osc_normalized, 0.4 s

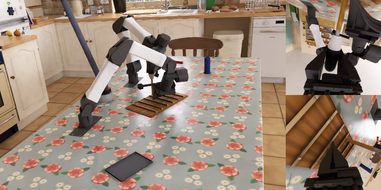R 299 0 792, -38 47 -79, -50 62 61, 0. L 272 53 921, -5 -98 -18, 100 -5 0, 36. Camera 767 -1321 1389, -34 86 -38, 94 34 -7

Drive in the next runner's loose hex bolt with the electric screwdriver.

[0.000, 0.000, 0.000, 0.000, 0.000, 0.000, 1.00, -0.004, 0.014, 0.001, -0.003, -0.009, -0.010, 0.30]
